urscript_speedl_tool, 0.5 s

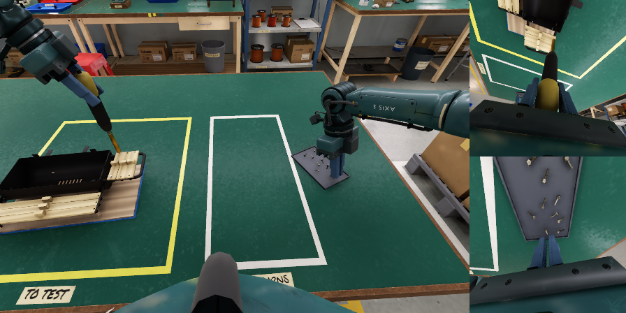R 280 471 409, 19 95 -26, 80 1 60, 7. L -312 261 454, 42 90 9, -22 0 98, 35. Base. Camera 504, 0 71 71, 100 0 0

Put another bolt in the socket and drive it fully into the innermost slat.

speedl(in_tool([0.000, 0.000, 0.000, 0.00, 0.00, 0.00]), a=5) # right
rq_move(236) # right
speedl(in_tool([0.000, 0.000, 0.000, 0.00, 0.00, 0.00]), a=5) # left
rq_move(255) # left
set_base([0.000, 0.000, 0.000])
